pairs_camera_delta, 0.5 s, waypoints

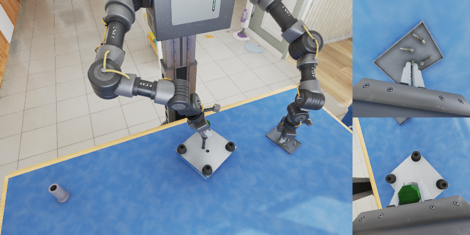R 132 57 925, 43 51 75, 27 72 -64, 32. L 534 114 1095, 2 65 76, -20 74 -64, 5. Base. Camera 929, -2 -66 -75

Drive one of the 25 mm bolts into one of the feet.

R: position x=+0 y=+3 z=+5 rotation rx=+0.3 ry=-0.4 rz=-0.1 grip=-32 | L: position x=+5 y=+1 z=-2 rotation rx=-0.1 ry=+0.4 rz=+0.3 grip=+2 | base forward=+0 left=+0 turn_left=+0.1
